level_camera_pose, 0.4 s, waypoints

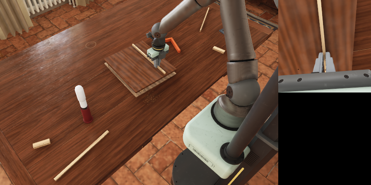R 95 905 941, 0 100 0, 80 0 60, 6. Base. Camera 963, 0 77 63, 100 0 0
R524726485500600500580500560006 B500500500

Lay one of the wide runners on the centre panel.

R524727485500600500580500560000
